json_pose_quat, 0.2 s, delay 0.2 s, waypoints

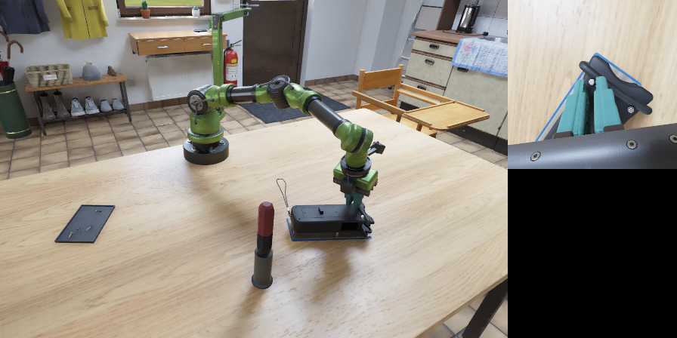R 534 -245 78, 14 30 -94, 91 -42 1, 11. Camera 453 -982 584, -22 83 -52, 96 28 3
{"arm": {"position": [0.534, -0.245, 0.078], "rotation": [0.089, -0.830, -0.532, -0.144], "gripper": 0.011}}

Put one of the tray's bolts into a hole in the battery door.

{"arm": {"position": [0.511, -0.251, 0.109], "rotation": [0.090, -0.829, -0.532, -0.146]}}
